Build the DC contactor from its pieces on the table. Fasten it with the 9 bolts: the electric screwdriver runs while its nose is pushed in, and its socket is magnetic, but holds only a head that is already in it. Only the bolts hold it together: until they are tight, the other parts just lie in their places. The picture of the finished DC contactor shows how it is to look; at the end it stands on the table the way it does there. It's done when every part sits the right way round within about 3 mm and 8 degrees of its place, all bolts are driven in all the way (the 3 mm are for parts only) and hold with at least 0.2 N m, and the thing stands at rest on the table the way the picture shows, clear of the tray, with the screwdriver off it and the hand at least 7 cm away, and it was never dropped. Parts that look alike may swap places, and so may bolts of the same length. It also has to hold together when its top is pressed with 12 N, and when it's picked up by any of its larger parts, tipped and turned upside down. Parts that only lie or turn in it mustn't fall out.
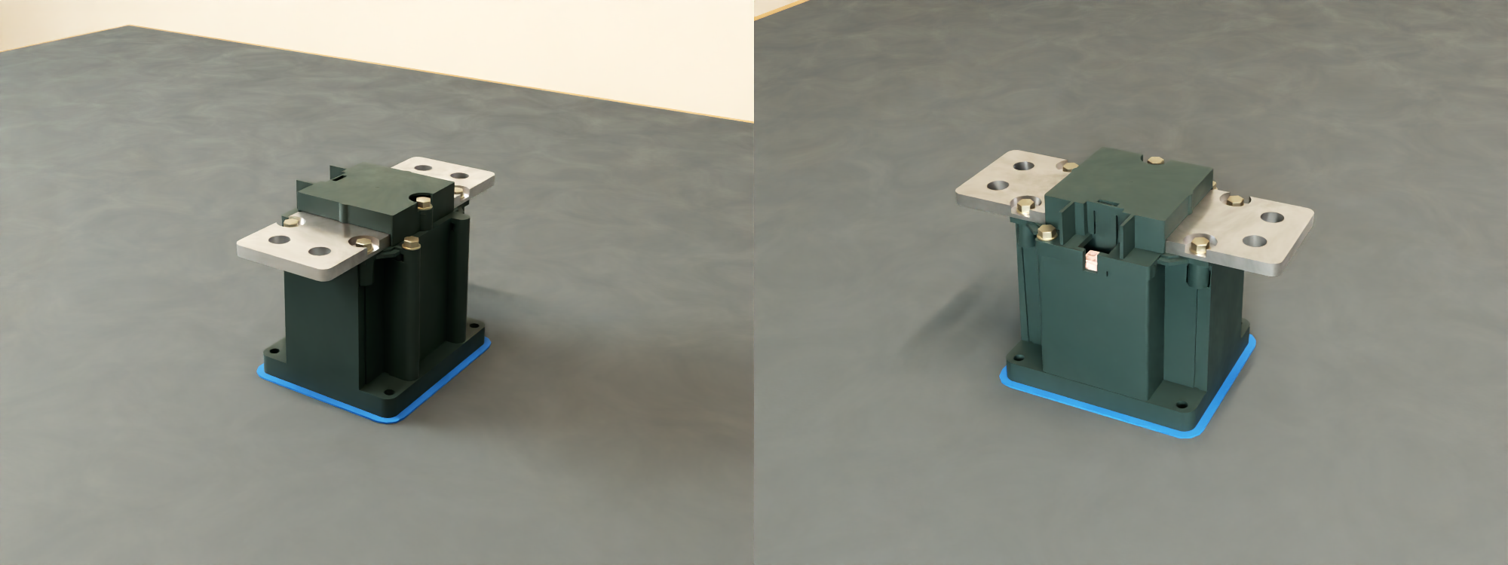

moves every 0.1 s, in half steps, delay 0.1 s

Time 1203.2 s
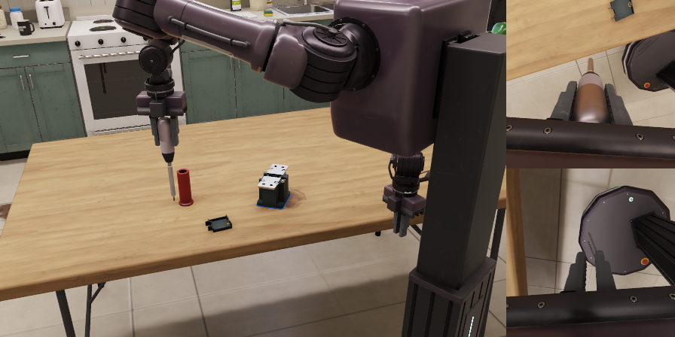C527 R595698536500600500557500418011e635584591 L443624531500600501599500488034e457531461

R508504490500420500500e494506499
R506504488500428500500
R506502491501440502500e494504499
R503500493501458502500e502502496
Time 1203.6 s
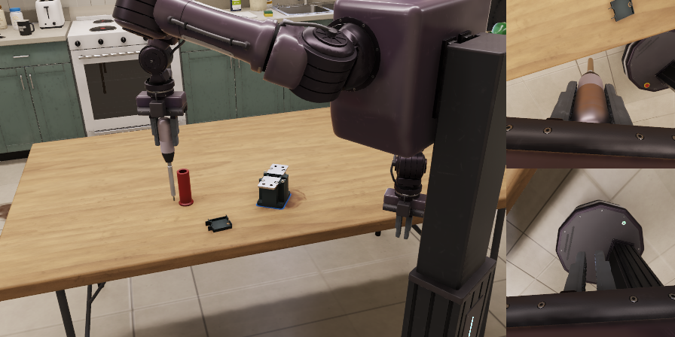C527 R596699534500600499593500462011e633585591 L443624531500600501599500488034e457531461

R504500495500476500500e508504494
R502500499500490500500
hold
hold
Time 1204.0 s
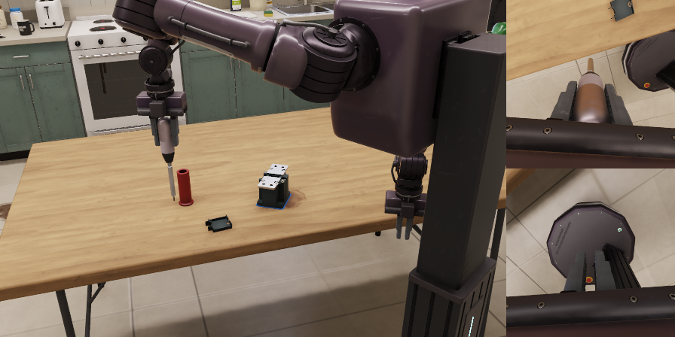C527 R596699534500600500598500478011e634585590 L443624531500600501599500488034e457531461

hold
hold
hold
hold
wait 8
